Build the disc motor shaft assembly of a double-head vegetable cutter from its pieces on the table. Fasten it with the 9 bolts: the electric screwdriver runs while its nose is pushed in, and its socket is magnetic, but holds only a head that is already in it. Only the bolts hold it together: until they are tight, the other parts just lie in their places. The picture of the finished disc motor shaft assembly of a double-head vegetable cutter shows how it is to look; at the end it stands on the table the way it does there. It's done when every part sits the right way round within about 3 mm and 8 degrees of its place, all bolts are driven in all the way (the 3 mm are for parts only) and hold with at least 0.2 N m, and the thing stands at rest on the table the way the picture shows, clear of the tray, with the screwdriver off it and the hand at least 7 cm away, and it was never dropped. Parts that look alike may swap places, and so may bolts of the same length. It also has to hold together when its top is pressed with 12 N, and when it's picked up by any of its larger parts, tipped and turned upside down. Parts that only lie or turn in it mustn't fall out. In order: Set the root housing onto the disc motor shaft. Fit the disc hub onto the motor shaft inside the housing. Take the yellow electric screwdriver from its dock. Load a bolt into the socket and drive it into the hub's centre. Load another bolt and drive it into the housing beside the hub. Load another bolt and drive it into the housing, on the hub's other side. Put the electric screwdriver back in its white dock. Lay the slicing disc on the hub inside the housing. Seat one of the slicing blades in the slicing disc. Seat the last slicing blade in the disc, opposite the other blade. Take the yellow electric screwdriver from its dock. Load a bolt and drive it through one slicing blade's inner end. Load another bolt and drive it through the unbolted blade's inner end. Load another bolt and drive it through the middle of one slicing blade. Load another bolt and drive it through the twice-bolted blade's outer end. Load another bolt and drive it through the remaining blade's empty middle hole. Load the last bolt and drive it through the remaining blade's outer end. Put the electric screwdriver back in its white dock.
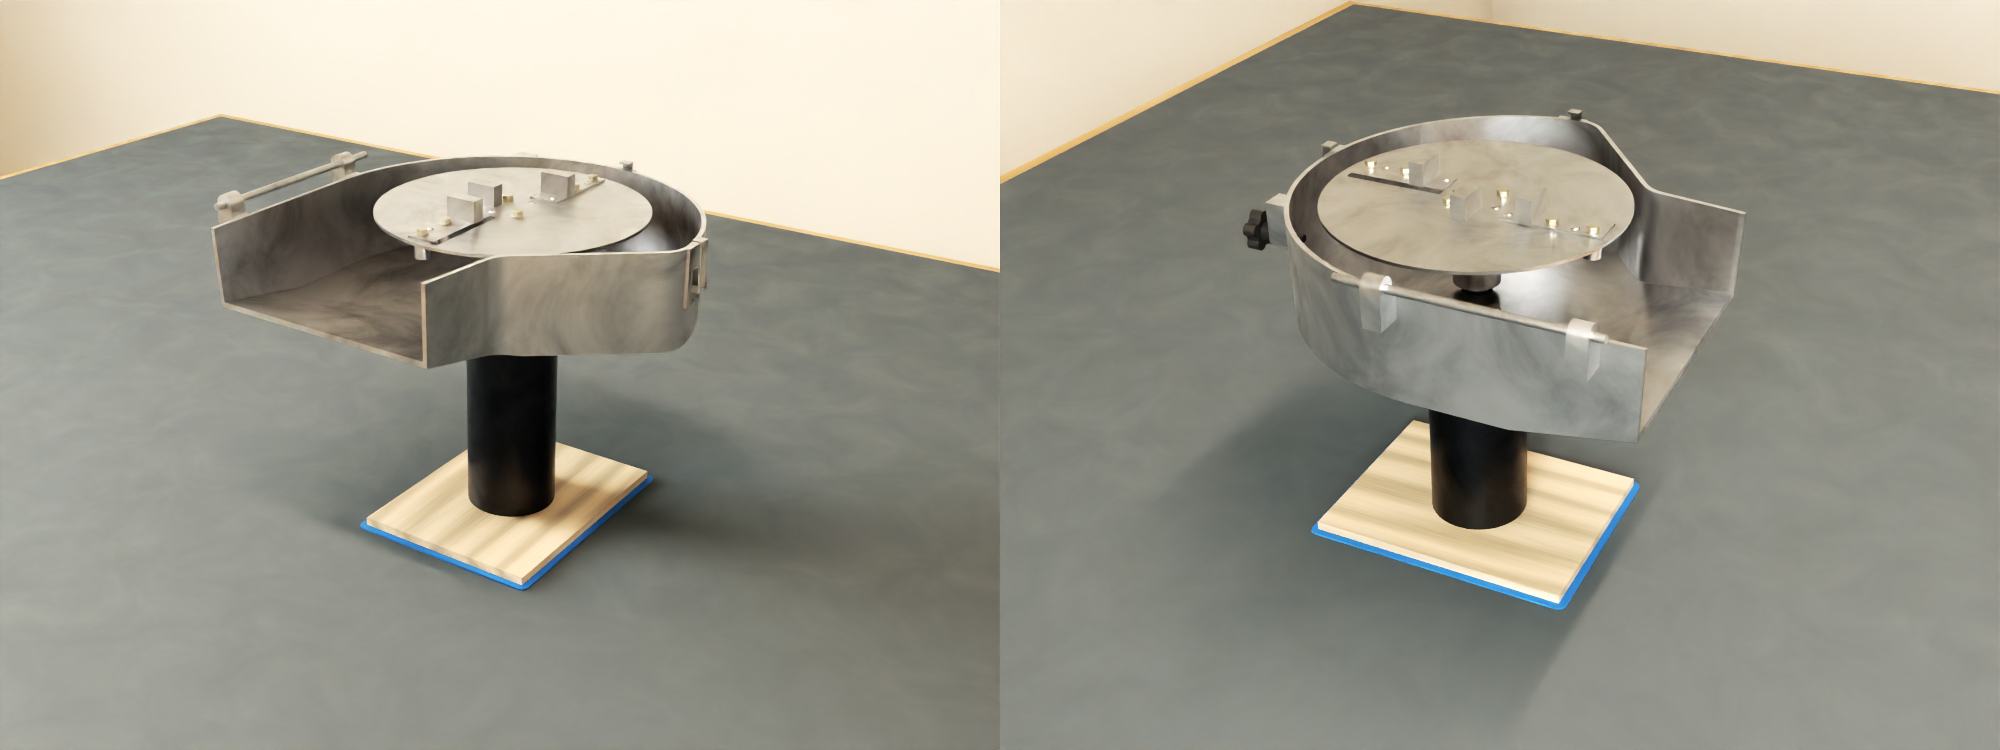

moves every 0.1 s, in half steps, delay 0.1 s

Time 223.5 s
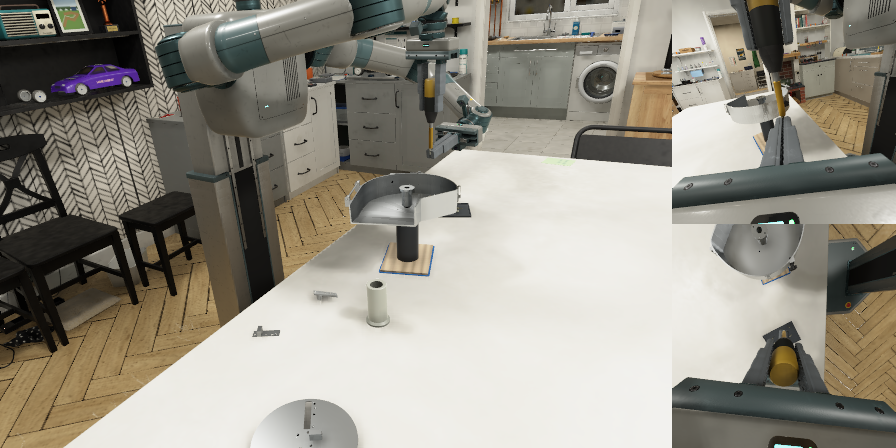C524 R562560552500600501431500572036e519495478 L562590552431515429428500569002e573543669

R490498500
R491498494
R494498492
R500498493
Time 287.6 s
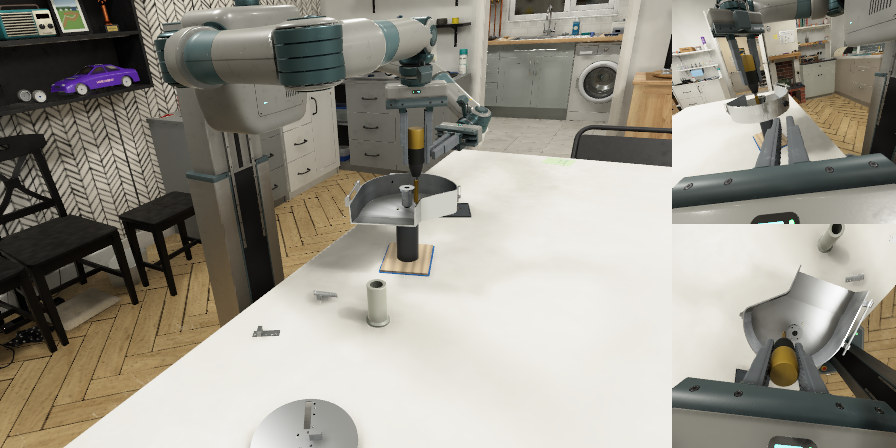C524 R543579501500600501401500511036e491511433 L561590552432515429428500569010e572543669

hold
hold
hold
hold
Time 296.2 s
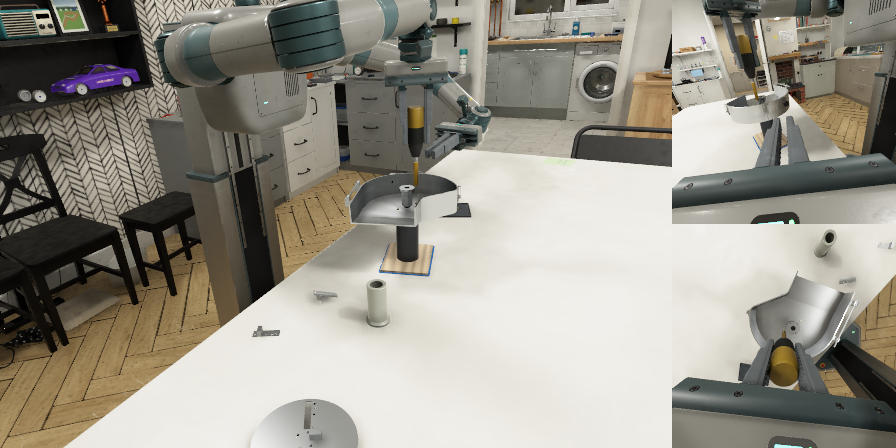C524 R543565501500600502401500512036e490502433 L562590552432515429428500569010e572543669

R447470397500556500500
R440486382500564500500
R437502377498568501500
R438512379498570501500
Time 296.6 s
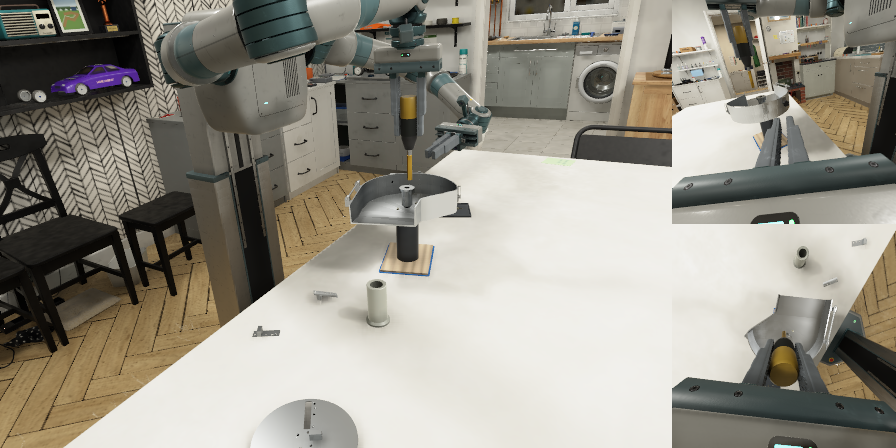C524 R536559487501600502407500537036e478498424 L562590552432515429428500569010e572543669

R437524382498570501500
R439532383498570501500e391520450
R440542385498568501500
R444552387498568501500
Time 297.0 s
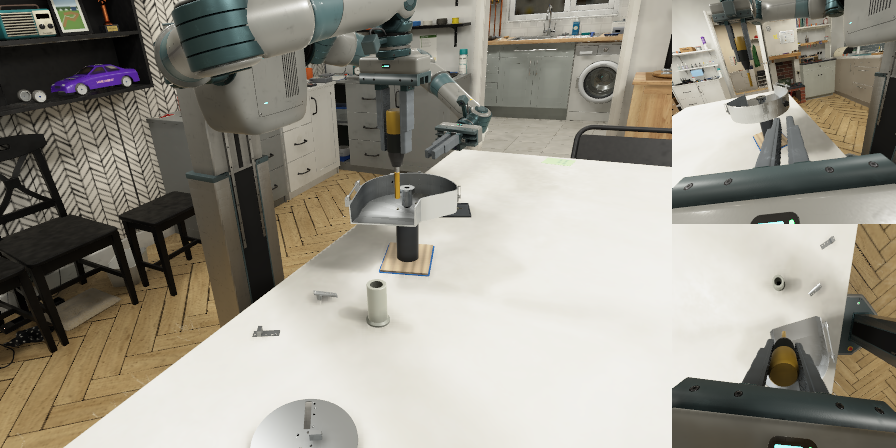C524 R527562467501600501429500570036e460501414 L562590552432515429428500569010e572543669

R446564393500568500500
R448576399500570500500
R450588408499570498500e420544478 L497498500
R456596423497564500500
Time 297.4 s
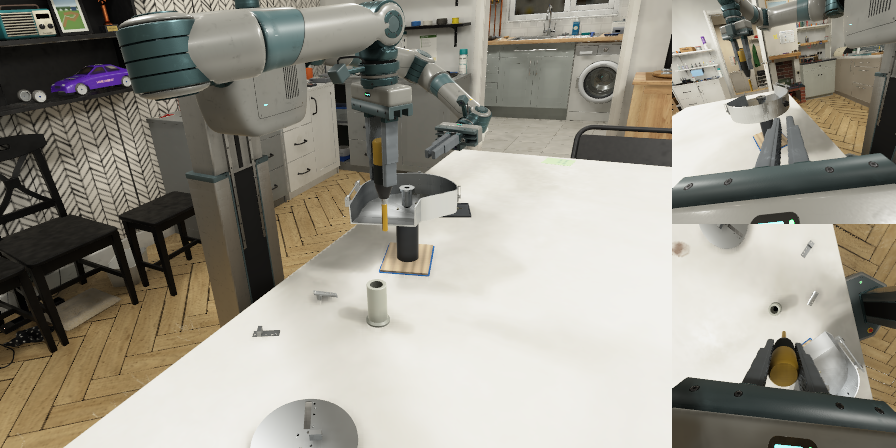C524 R519572449500600501461499592036e443507408 L562590552432515429428500569010e572544669

R469598446497550500500
R480598467498532501500
R491592484500516500500
R496586495
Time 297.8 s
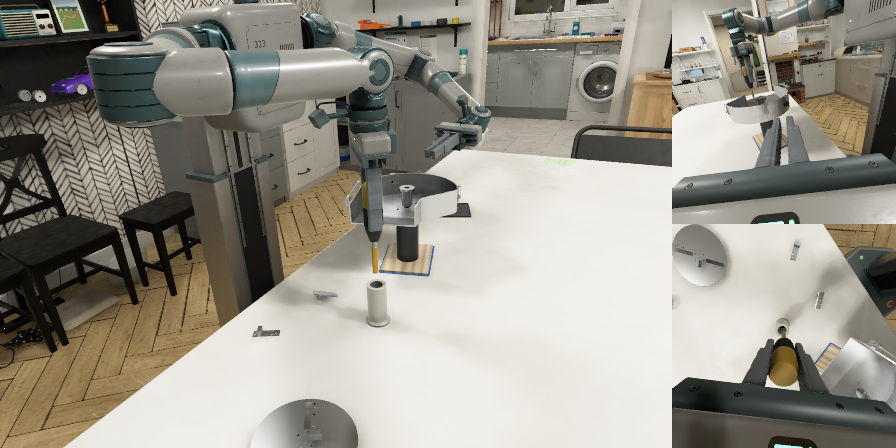C524 R513589439500600500491500600036e434514407 L561590552432515429428500569010e572543668

R497586500
R496580501e508536504
R497568500
R500552500
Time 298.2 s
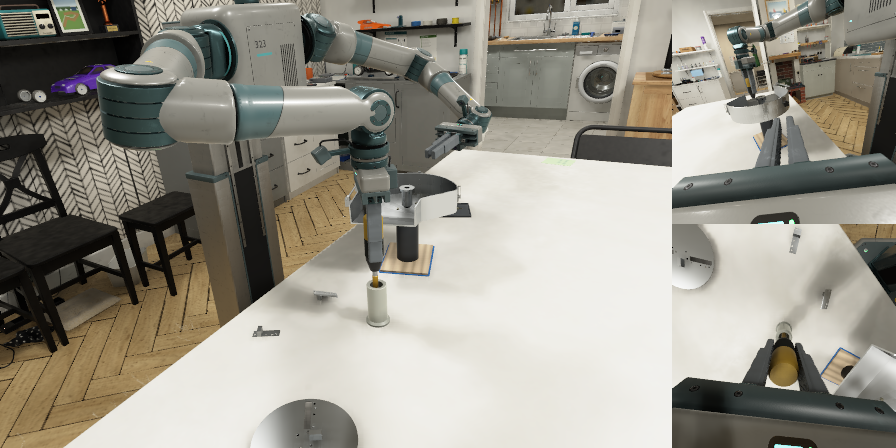C524 R513603438500600500494500600036e434522407 L561590552432515429428500569010e572543668

R500534500
R500520503
R497512502
hold
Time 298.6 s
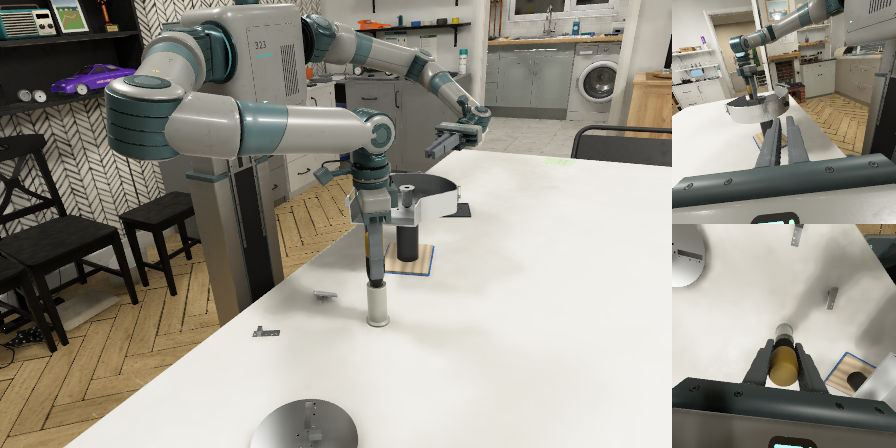C524 R513611438500600500494500600036e435525407 L561590552432515429428500569010e572543669

R497502500
hold
R497498500
hold
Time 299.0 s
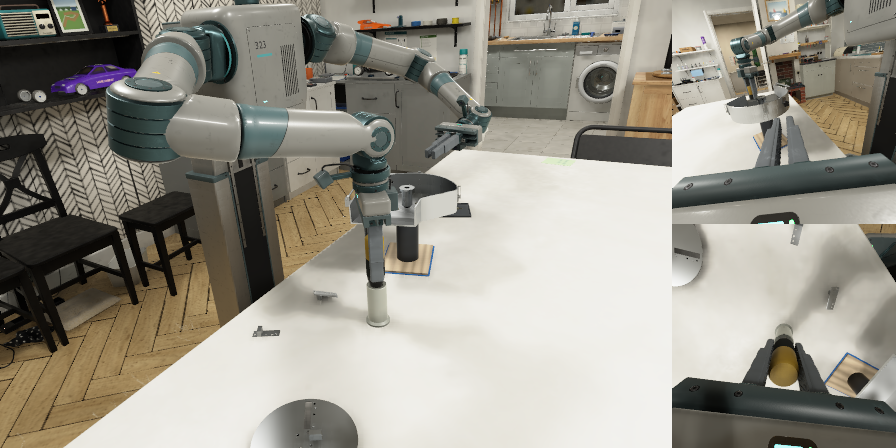C524 R513612438500600500494500600036e435526407 L561590552432515429428500569010e572543669

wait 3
R497496500
R497498500500500500520
hold
R497498500
hold
R497492500
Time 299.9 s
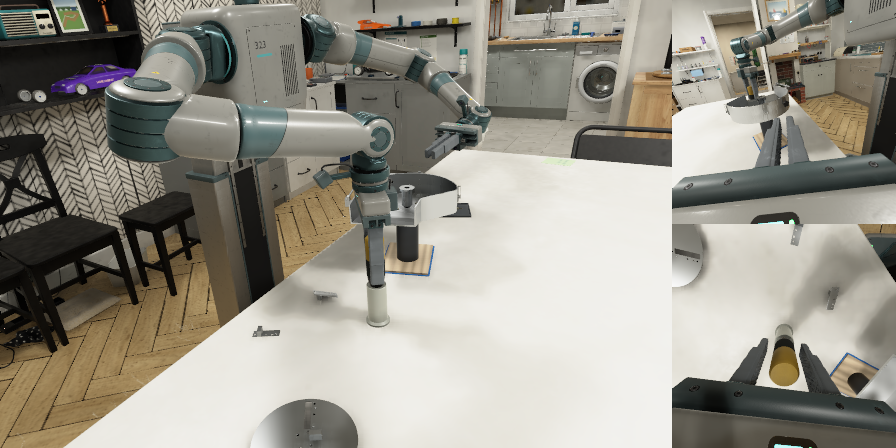C524 R513612438500600500494500600056e435526407 L561590552432515429428500569010e572543669

R498480501
R498460501
R497438502
R497420502
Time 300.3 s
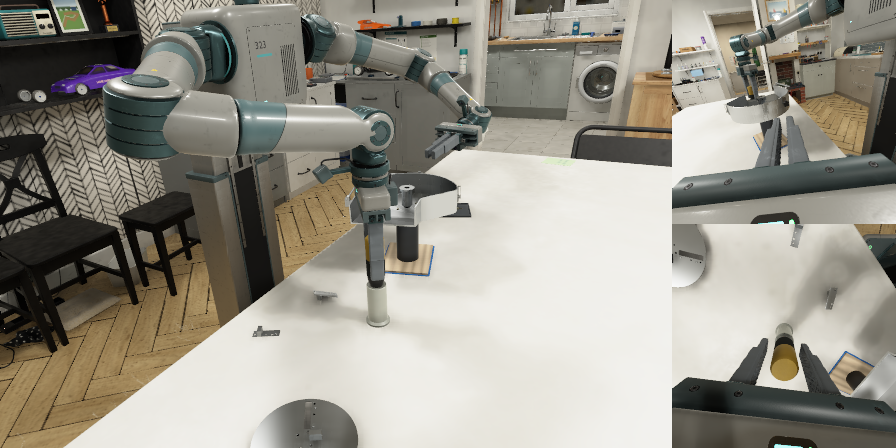C524 R513609438500600500494500600056e435525407 L561590552432515429428500569010e572543668

R497408502
R498406501
R498406501
R498420501
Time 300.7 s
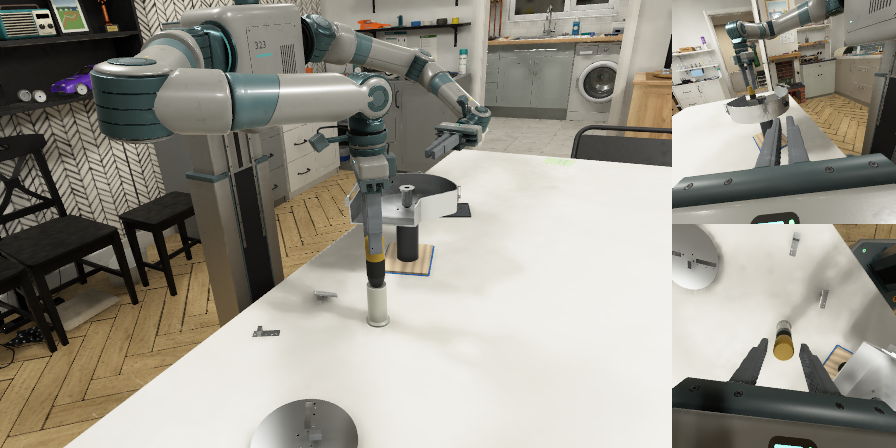C524 R513594438501600500494500600056e434519407 L561590552432515429428500569010e572543669

R497446500e504470499
hold
R497492500
hold
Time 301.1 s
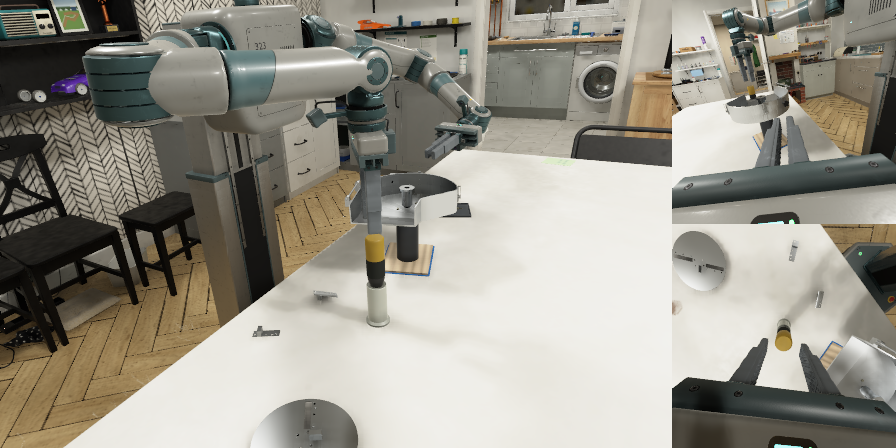C524 R513586438500600500494500600056e433514406 L561590552432515429428500569010e572543669

hold
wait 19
R494494492500506500497
R488482471500518500500
R478476444500536500495
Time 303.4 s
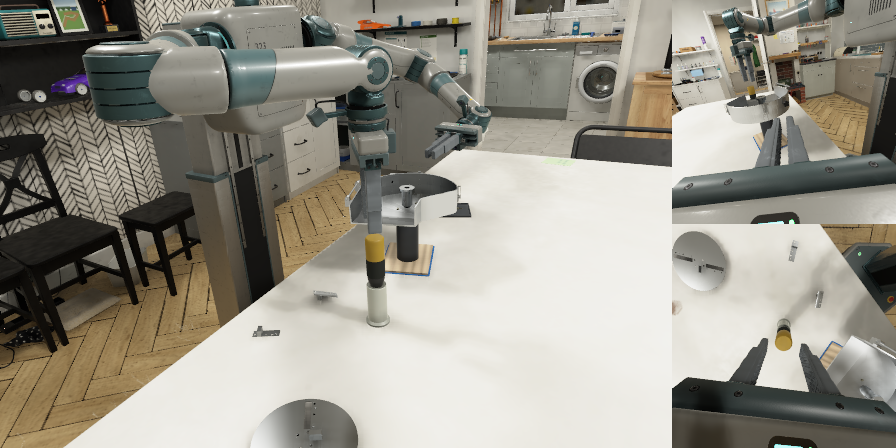C524 R513586438500600500494500600055e433513406 L561590552432515429428500569010e572543669

R467480414499552498500
R458496396499562498496
R454520384500568500500
R453542382500570500496
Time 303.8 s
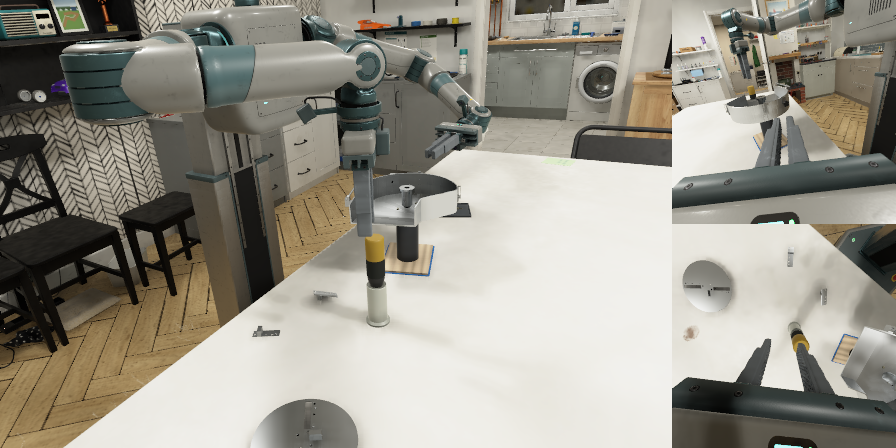C524 R509583426501600500519500598046e425512406 L561590552432515429428500569010e572543669

R454560387500572500500e453518501
R455568391498572501495
R454574394498572501500
R455580396497570500497
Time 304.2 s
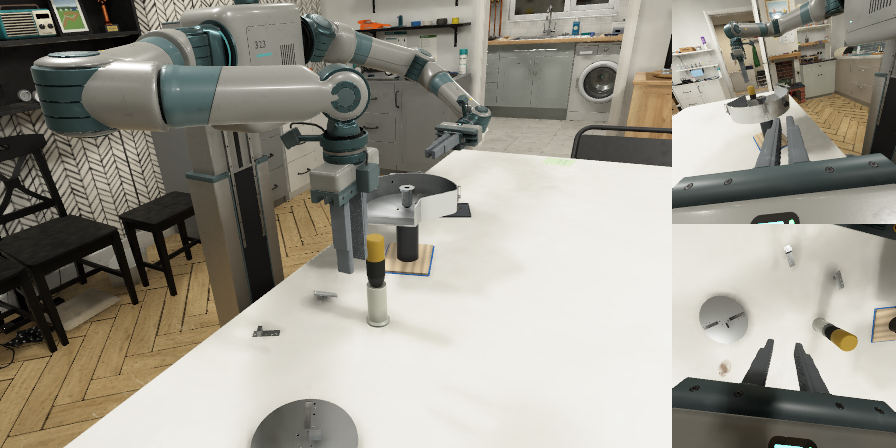C524 R502591408500600501556499583037e416515406 L562589552432515429428500569010e572542668

R458584399497570500500
R459584400497570500500
R460584402497570500500
R460584402499570498500
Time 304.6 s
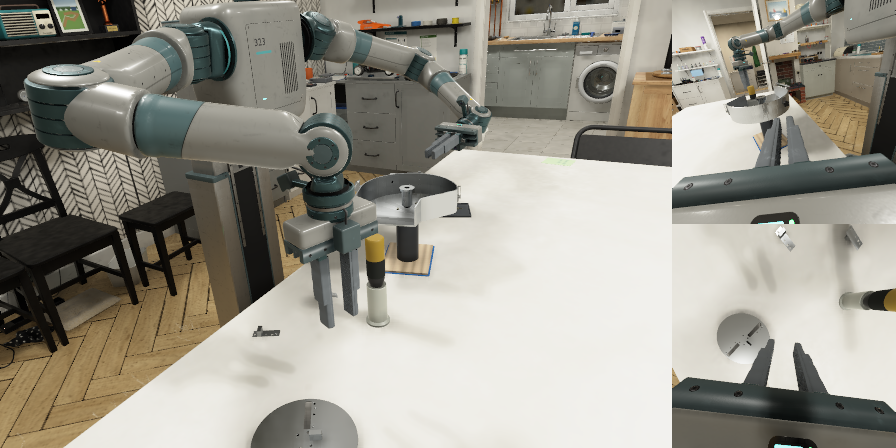C524 R495605391500600501584500555034e413520406 L561590552432515429428500569010e572542668

R460582402499570498500
R462574408497566500500
R468560421497556500500
R476542443497540500500
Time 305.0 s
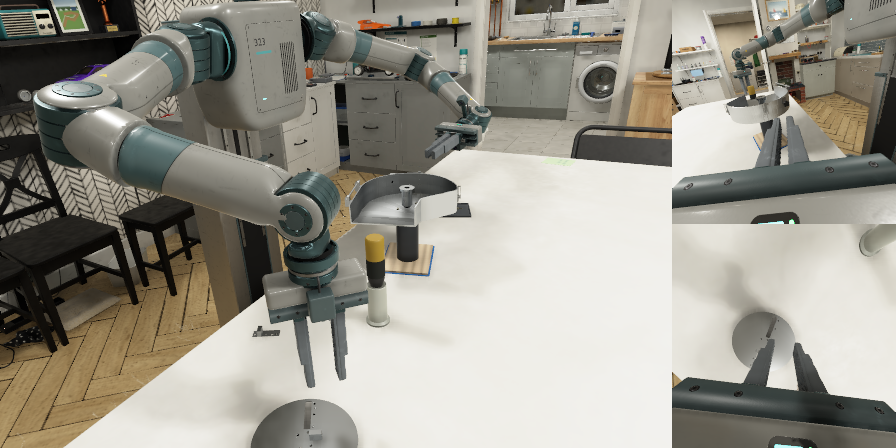C524 R488619374500600501598500518034e413526407 L561590552432515429428500569010e572542668

R487522467
R495508486
hold
hold
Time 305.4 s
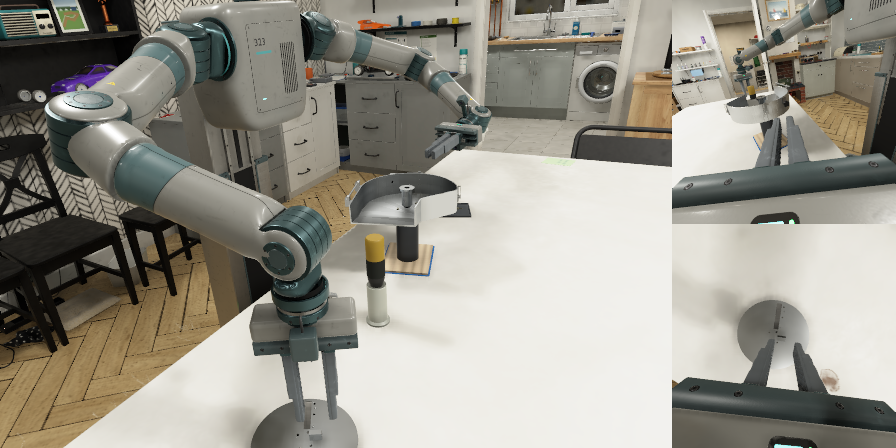C524 R486624367500600501600500501034e415529407 L561590551432515429428500569010e572542668

hold
hold
R498498501500502500500
hold
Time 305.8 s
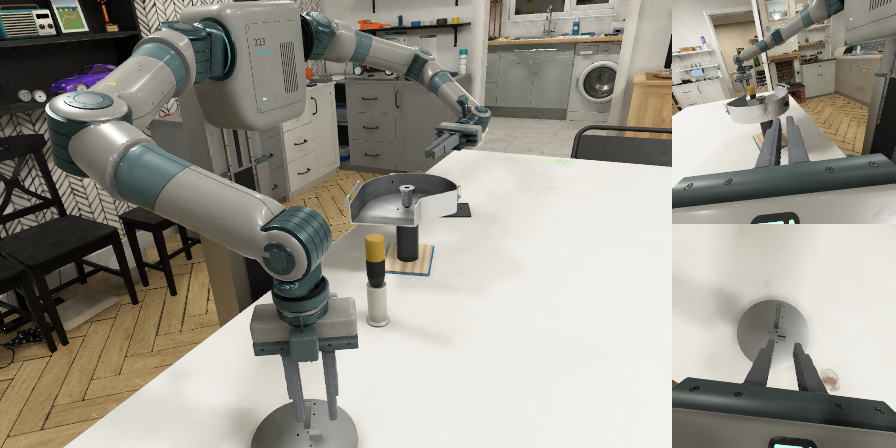C524 R486624367500600500600500501034e415529407 L561590552432515429428500569010e572542668

hold
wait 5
R497506502
R489524506
R486542505500502500500
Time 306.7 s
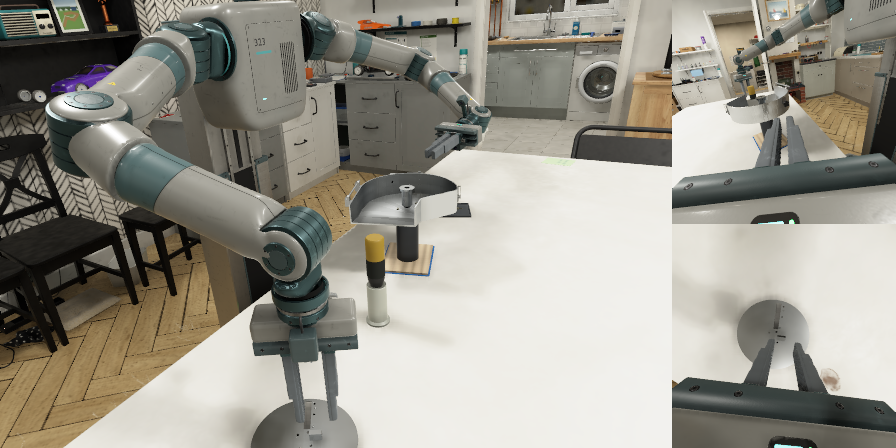C524 R486625367500600500600500500034e415529407 L561590552432515429428500569010e572542668

R488550504
R494548502
R497538502
R497526502
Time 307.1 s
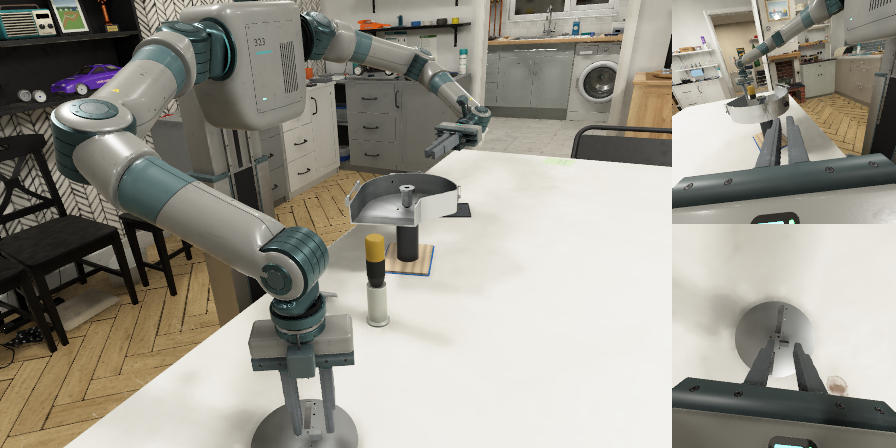C524 R484632367500600501600500499034e416532408 L561590552432515429428500569010e572542668

R497514502
R498508501
R498502501
hold
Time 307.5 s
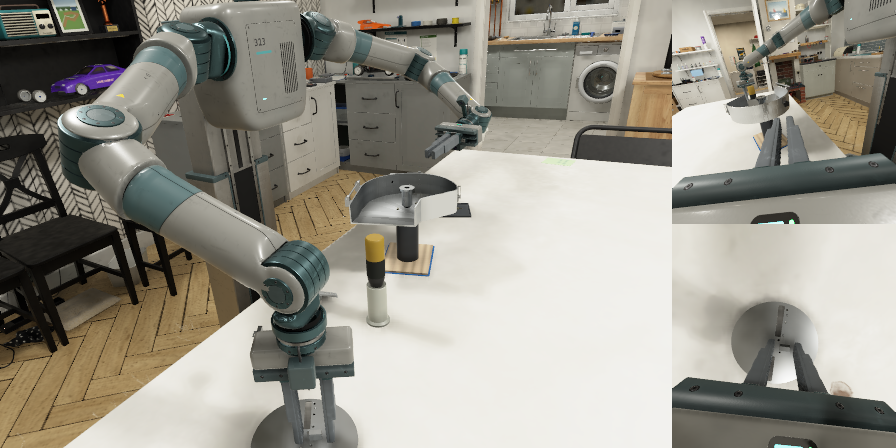C524 R484636367500600500600500499034e417534408 L561590552432515429428500569010e572542668

hold
R498498501500500500466
hold
hold
hold
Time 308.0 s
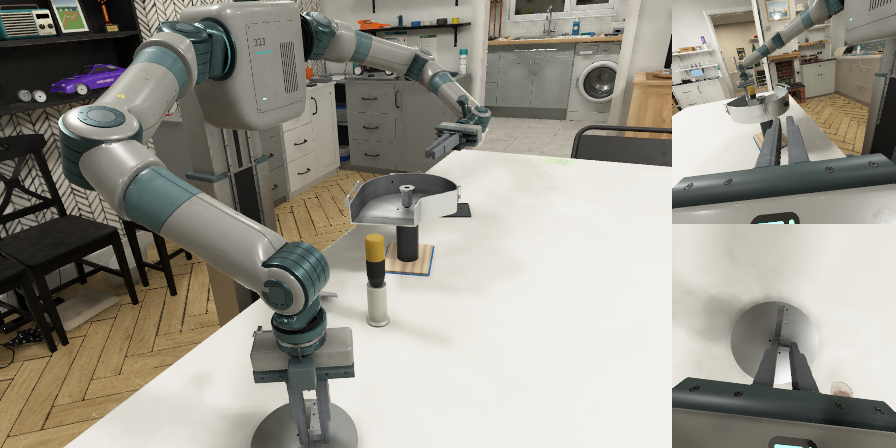C524 R484636367500600500600500499017e417534408 L561590552432515429428500569010e572542668

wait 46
R498488501
R498476501
R500452507500492500500
R503430518500480500500
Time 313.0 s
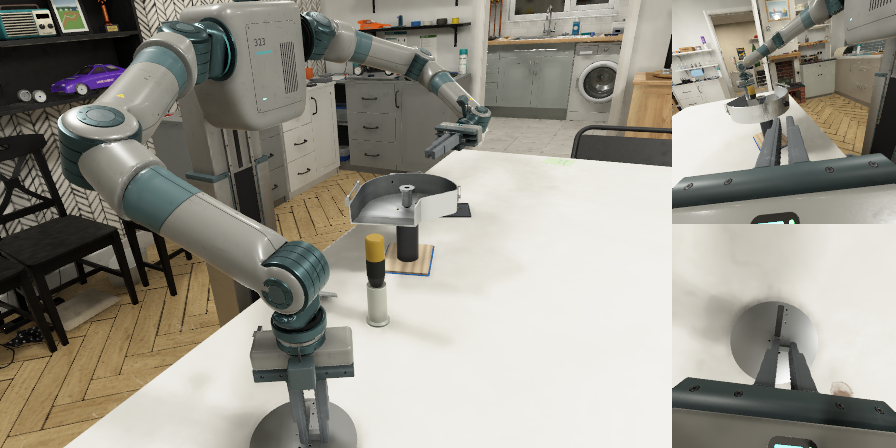C524 R484635367500600500600500499017e416534408 L561590551432515429428500569010e572542668

R509414531500466500500
R514406542500454500500
R519406548500448500500
R521406554500446500500
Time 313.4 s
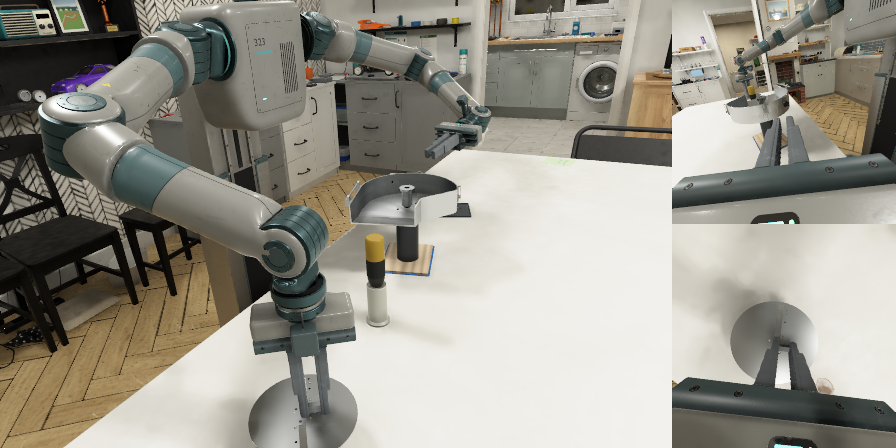C524 R485624371500600500599500514017e412528407 L561590552432515429428500569010e572542668

R523410560500446500500
R523414566502446499500
R525418572503444500500
R525422576503444500500e505470496
